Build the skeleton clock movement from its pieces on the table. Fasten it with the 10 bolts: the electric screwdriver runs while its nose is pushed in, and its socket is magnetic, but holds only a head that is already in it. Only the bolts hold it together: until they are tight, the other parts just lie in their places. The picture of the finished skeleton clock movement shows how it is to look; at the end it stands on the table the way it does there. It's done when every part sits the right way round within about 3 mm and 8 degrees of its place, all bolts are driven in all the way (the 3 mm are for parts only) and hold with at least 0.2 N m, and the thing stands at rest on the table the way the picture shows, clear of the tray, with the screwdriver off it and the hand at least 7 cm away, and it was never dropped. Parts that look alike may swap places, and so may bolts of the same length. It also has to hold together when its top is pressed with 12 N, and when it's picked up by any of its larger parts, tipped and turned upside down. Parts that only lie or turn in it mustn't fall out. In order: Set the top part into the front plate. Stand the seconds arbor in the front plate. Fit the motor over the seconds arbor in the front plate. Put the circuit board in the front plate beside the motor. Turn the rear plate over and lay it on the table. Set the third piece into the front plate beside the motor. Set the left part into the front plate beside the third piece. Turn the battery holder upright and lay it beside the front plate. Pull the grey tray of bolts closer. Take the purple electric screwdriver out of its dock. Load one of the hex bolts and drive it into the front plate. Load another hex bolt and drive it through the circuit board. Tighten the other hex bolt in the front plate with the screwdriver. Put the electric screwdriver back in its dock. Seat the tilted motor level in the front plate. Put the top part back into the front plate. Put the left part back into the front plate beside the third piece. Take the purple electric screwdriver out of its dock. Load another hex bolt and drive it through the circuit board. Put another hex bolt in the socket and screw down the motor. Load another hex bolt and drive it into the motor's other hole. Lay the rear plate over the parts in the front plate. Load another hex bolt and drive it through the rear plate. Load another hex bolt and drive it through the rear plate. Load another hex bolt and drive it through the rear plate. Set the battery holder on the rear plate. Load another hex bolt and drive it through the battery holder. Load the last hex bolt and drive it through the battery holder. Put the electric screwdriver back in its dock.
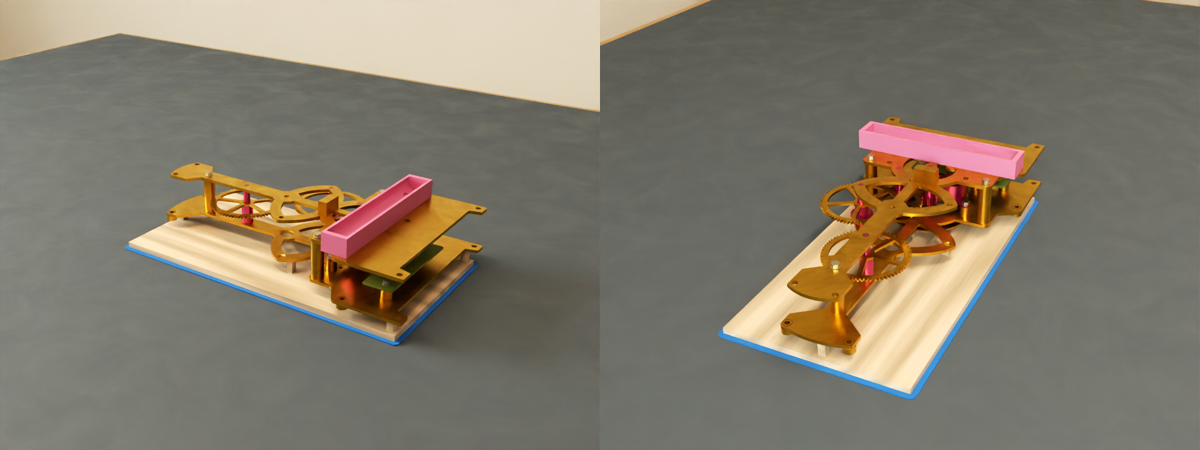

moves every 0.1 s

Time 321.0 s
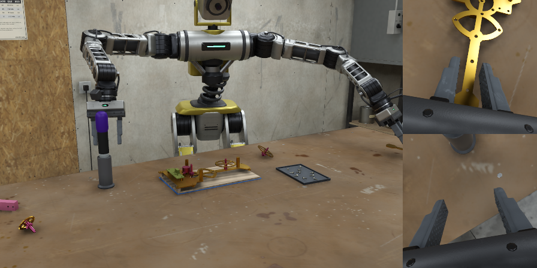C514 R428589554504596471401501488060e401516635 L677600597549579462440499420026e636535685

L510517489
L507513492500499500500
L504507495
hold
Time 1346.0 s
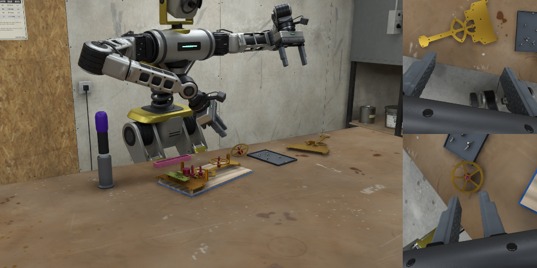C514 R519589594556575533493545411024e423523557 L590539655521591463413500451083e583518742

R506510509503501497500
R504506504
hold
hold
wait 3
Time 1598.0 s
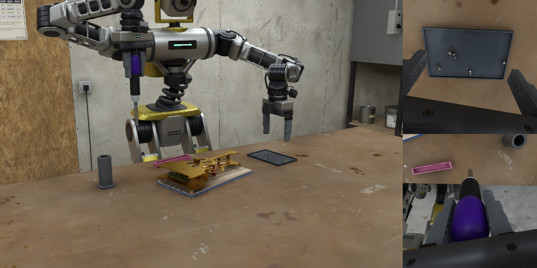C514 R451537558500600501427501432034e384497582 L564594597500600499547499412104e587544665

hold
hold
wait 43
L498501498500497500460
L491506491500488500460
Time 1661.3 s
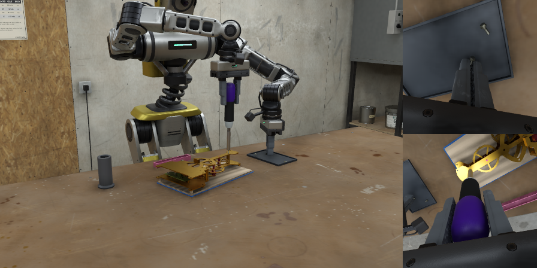C514 R522559565500600499412500453034e450495574 L560612602500600500486500599002e584555670

hold
hold
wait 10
R500499500
R500496500
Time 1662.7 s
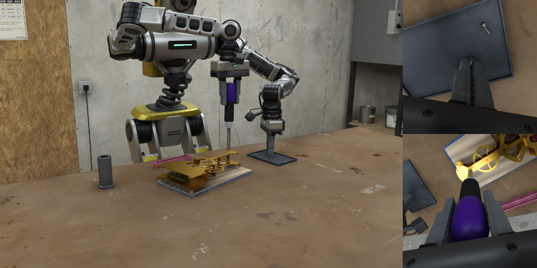C514 R522559565500600499412500453034e450495574 L560612602500600500486500599002e584555670

R500495500
hold
R500499499
R500500499
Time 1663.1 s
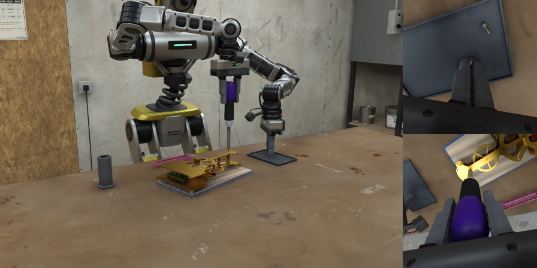C514 R522558565500600499412500453034e450495574 L560612602500600500486500599002e584555670

R499501500
R499501500
R500502500
R500503500
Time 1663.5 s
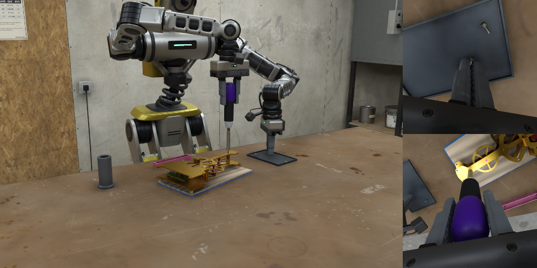C514 R521559565500600499412500453034e450496574 L560612602500600500486500599002e584555670

hold
hold
hold
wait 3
R500500500
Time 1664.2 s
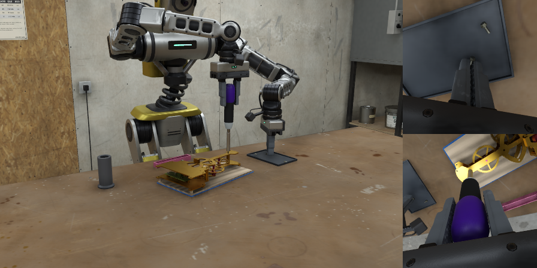C514 R521560565500600499412500453034e450496574 L560612602500600500486500599002e584555670

R500501500
R500502500
R500502500
hold
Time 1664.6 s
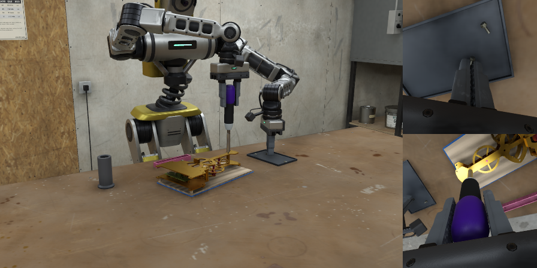C514 R521561565500600499412500453034e450496574 L560612602500600500486500599002e584555670

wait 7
R500502500
R501503500
R501504500
R500504500
R500504500
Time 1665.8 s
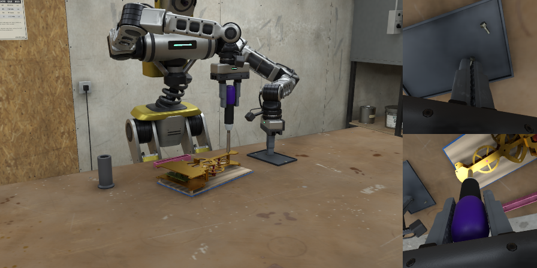C514 R522561565500600499412500453034e450497574 L560612602500600500486500599002e584555670

R500504500
R500505500
hold
hold
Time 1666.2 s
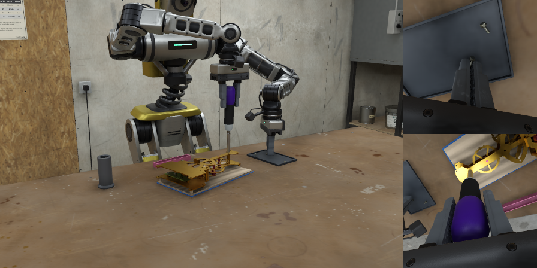C514 R521562565500600499412500453034e450497574 L560612602500600500486500599002e584555670

hold
hold
R500504500
hold
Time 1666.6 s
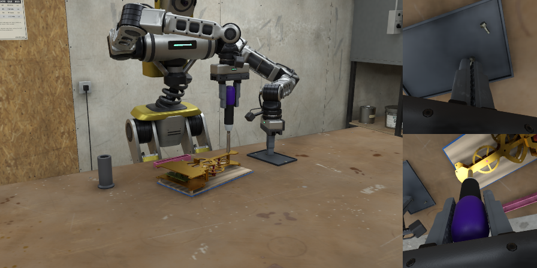C514 R521562565500600499412500453034e450497574 L560612602500600500486500599002e584555670

R500505499
hold
hold
hold
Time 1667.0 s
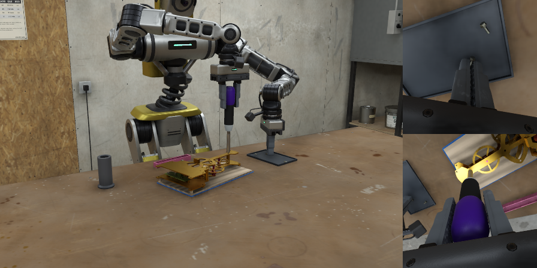C514 R521562565500600500412500453034e450497574 L560612602500600500486500599002e584555670

hold
hold
hold
hold
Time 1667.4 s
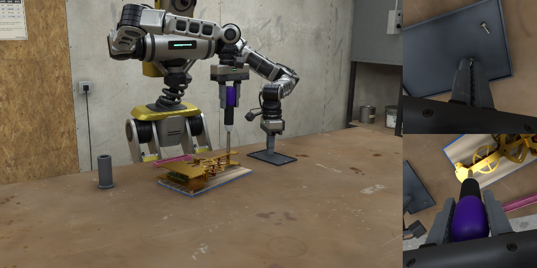C514 R521562565500600500412500453034e450497574 L560612602500600500486500599002e584555670

hold
hold
hold
L499499499
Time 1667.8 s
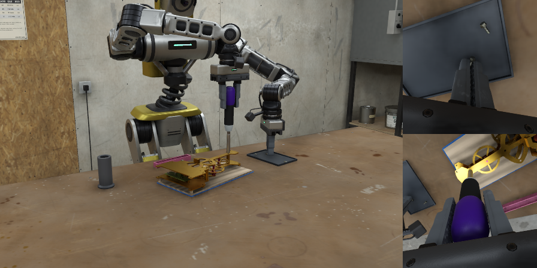C514 R521562565500600500412500453034e450497574 L560612602500600500486500599002e584555670

L496490497499499505500
L492479495497499511500
R500504500 L485479490494498521500
L478484484492496530500
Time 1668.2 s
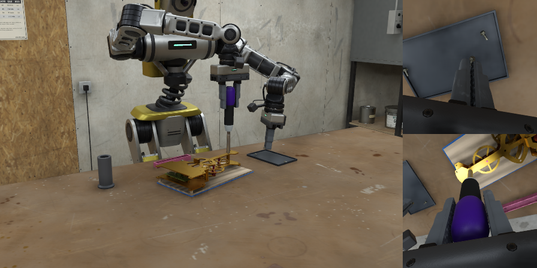C514 R521562565500600500412500453034e450497574 L556605600483598495484503599002e585554672

L476487481491495535500
R499504500 L476487481490496536500
L476486482491496536500
R500504500 L476485482492496536500
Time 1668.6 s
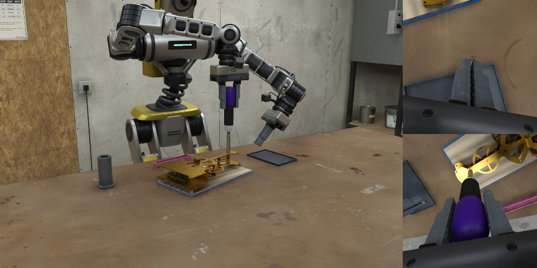C514 R521562565500600499412500453034e450497574 L545599592437575480475505597002e583560675

L477484482492497536500
L479484483492497535500
L479485485494498530500
L479487487495499523500
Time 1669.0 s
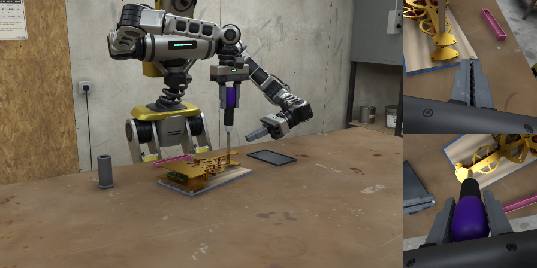C514 R521562565500600499412500453034e450497574 L536592585410532471469501595002e574569672

R500504500 L481491490497499513500
L485496494
L491498497
R500505500 L496500498500500500500
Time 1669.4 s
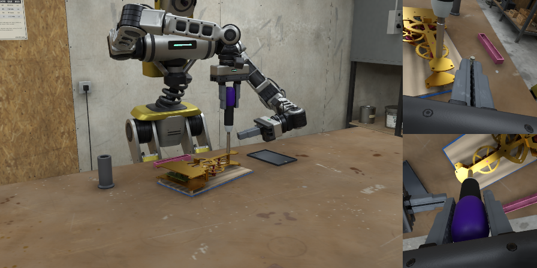C514 R521562565500600499412500453034e450497574 L530589582407521469469500595002e570572670

hold
hold
hold
hold
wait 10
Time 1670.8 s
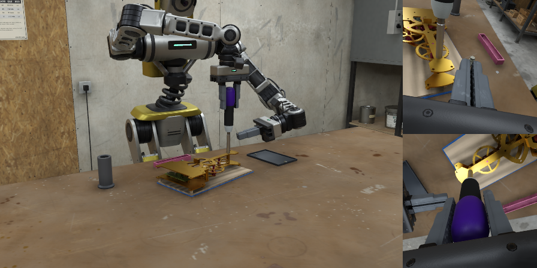C514 R521563565500600499412500453034e450497574 L529590582407521469469500595002e570572669

R500502500
R500500500
R500498500
R500497500
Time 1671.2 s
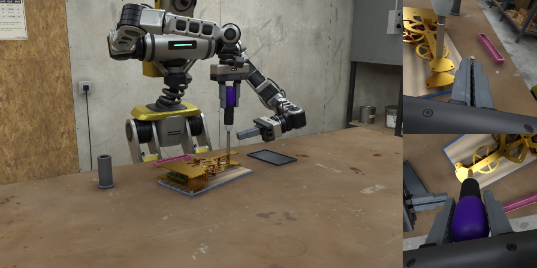C514 R521562565500600499412500453034e450497574 L529590581407521469469500595002e570572669

R500495500
R500493500
R500492500
R500494500
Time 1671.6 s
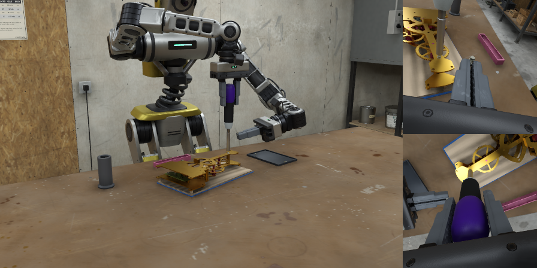C514 R521560565500600499412500453034e450496574 L529590581407521469469500595002e570572669

hold
hold
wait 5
R500497500
R500488500
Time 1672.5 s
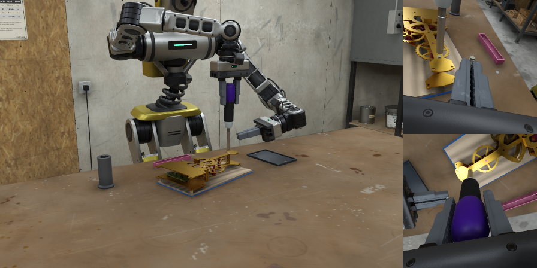C514 R521559565500600499412500453034e450496574 L529590581407521469469500595002e570572669

R500478500
R500474500
R500476501
R500481501
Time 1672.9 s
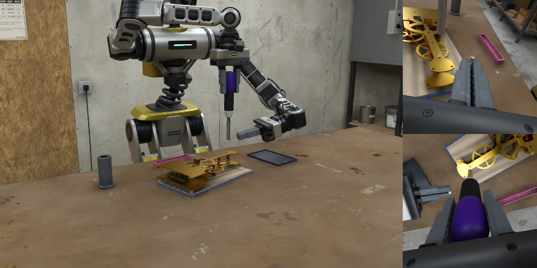C514 R521550565500600499412500453034e450492576 L529590581407521469469500595002e570572669

R500486500
R500492500
hold
hold
R500499500
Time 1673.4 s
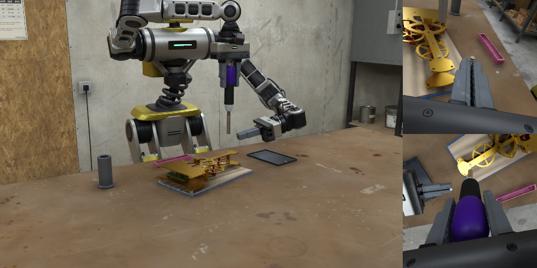C514 R521546565500600499412500453034e450490576 L529590581407521469469500595002e570572669

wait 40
R501498502
R505494510
R511489520
R515486527
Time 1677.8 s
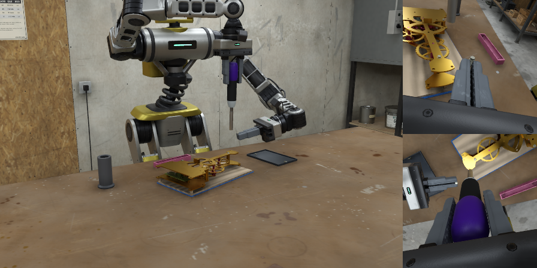C514 R525543571500600499412500453034e452489578 L529590581407521469469500595002e570572669

R516486529
R514494525
R510504519500501499500
R506511510
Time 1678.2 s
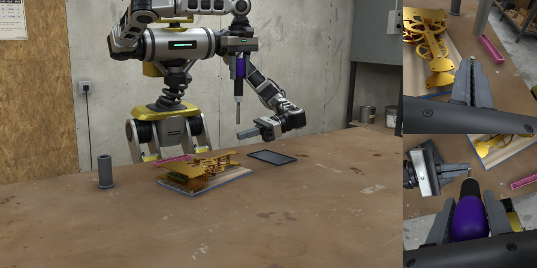C514 R530543581501600499412500453034e457487581 L529590581407521469469500595002e570572669

R502512503
R500508501
hold
hold
hold
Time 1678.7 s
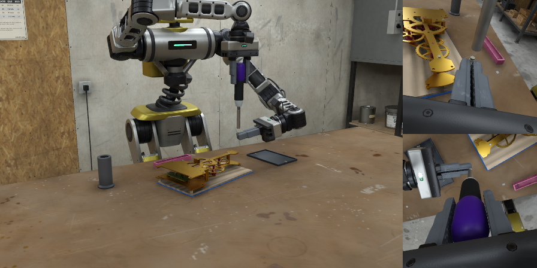C514 R530546581501600499412500453034e457488581 L529590581407521469469500595002e570572669

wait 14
R500500500
R500503500
R500505500
R499505499
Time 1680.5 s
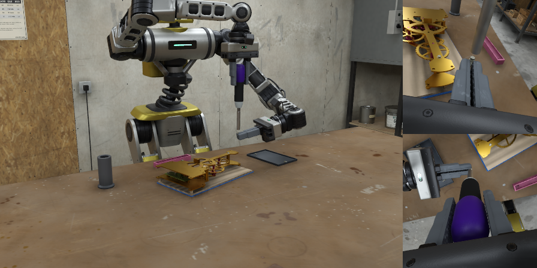C514 R530547581501600499412500453034e457489580 L529590581407521469469500595002e570572669

R499505499
R499506500
R500507500
R500507500 L501499500
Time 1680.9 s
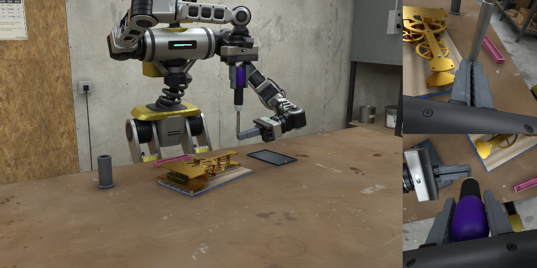C514 R530550581501600499412500453034e457490580 L529590581407521469469500595002e570572670

R500507500 L500497499499500503500
L499497499497500508500
R500504501 L498496500496500512500
R501503501 L498496500495500514500
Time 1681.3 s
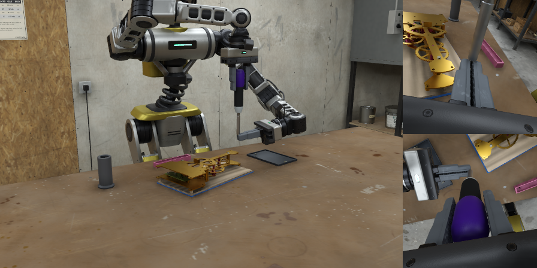C514 R530551581501600499411500453034e457491580 L529590581406512469469500595002e568574669

R502503502 L499497500495500513500
R500503502e500497501
R498503502
R497502501
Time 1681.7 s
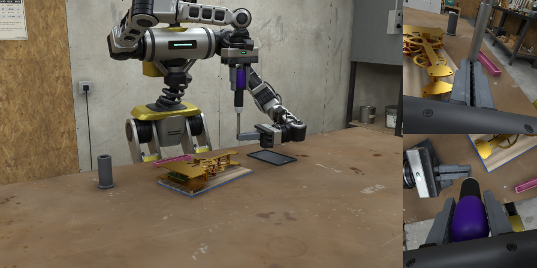C514 R530551581501600499412500453034e457489580 L529590582405500469469500595003e565575667

R497503499500500500500
R498503497
R500503497
R501503497
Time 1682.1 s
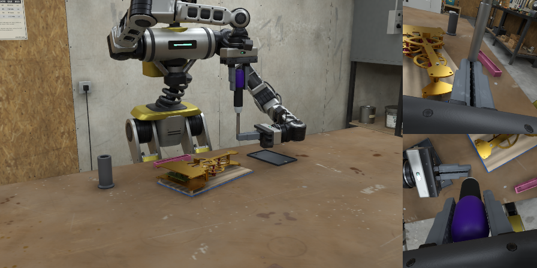C514 R530551580501600500412501453034e457490579 L529590581405501468468500595003e565575667

R502503499
R500503500
R499501501
R499496500
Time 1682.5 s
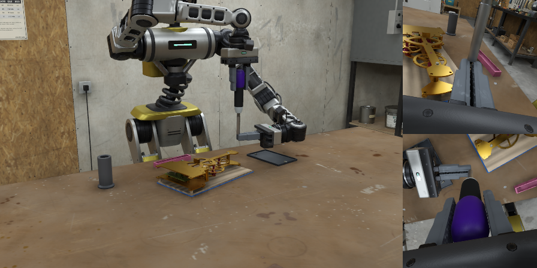C514 R530551581501600499412500453034e457490580 L529590581405500469469500595003e565575667

R500494499
R500496500
hold
R500498500
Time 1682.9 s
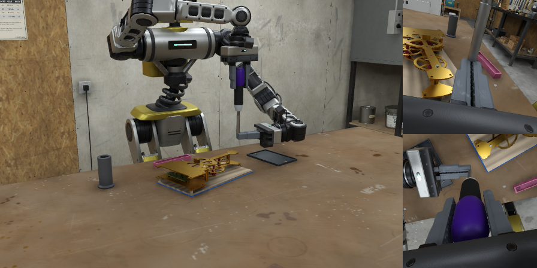C514 R530549581501600499412500453034e457489580 L529589581405500469469501595002e565575667

hold
hold
hold
hold
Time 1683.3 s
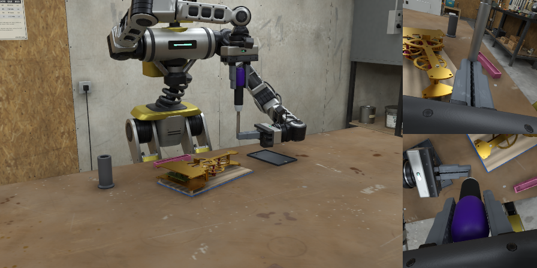C514 R530549581501600499412500453034e457489580 L529589581405500469469501595002e565575667

L500502500501500500518
hold
hold
hold
hold
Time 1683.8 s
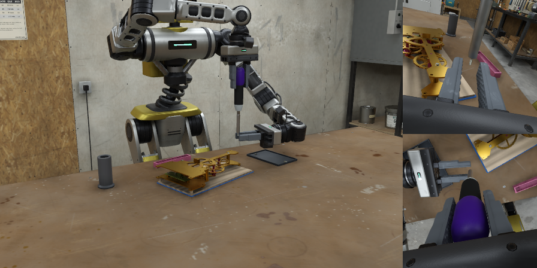C514 R530549580501600499412500453034e457489580 L529590581405500469469500595020e564575667

hold
hold
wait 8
R498494496 L508498504501499499500
R496487490 L522496509502498498500
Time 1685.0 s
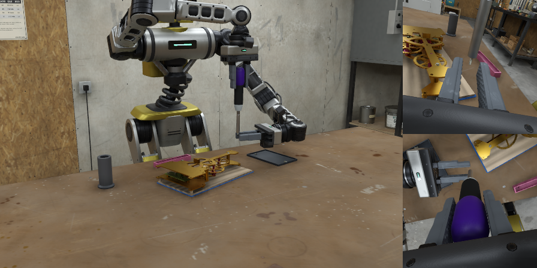C514 R530549580501600499412500453034e457489580 L530589582405501468468499595020e565575668

R493486484 L529490513508494495500e518496524
R489492479 L527481516515489491500
R486498474 L525473520520486488500
R484502470 L525469523523483486500
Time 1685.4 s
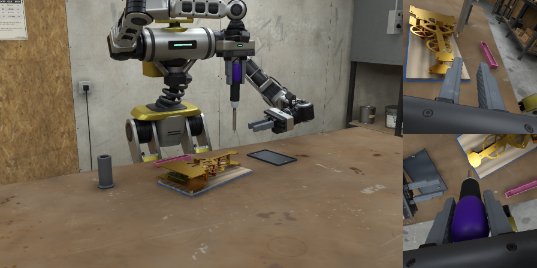C514 R525545571501600499412500453034e453489578 L542582589412520457454486588020e576570683

R483505467 L526467524524482485500
R482505465 L526466526524481485500
R481505465 L526466526523480486500
R481505465 L527466526521478487500
